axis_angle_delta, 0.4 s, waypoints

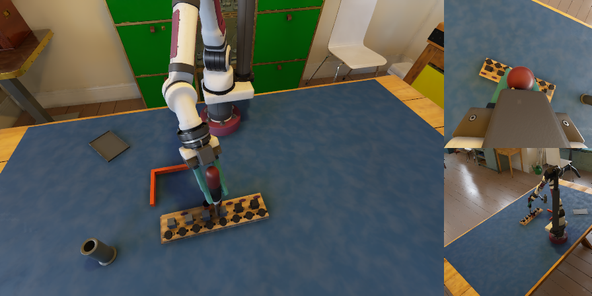R 420 -79 164, 49 18 -85, 34 -94 0, 31. Camera 654 -95 614, -63 9 -77, 18 98 -3

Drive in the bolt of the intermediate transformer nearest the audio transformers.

position: 0.0 0.1 -0.2; rotation: -0.93 -0.35 0.15 0.1; gripper: 0.1
